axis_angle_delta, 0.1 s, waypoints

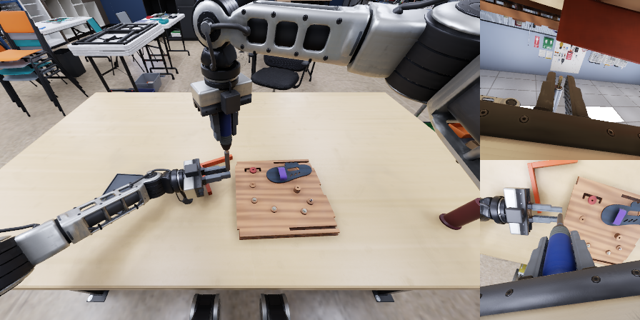R 450 36 993, 2 1 -100, 50 -86 0, 32. L 448 43 844, 22 -97 1, 97 22 -1, 15. Base. Head 0 47. Camera 120 0 1248, 68 0 -73, 0 -100 0

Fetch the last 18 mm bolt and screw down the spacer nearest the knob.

right position: 0.0 -0.1 0.4; gripper: 2.1
left position: -0.2 0.5 0.0; rotation: 0.92 -0.35 -0.15 0.5
base: 0.0 0.0 0.0
head: 0.3 0.0
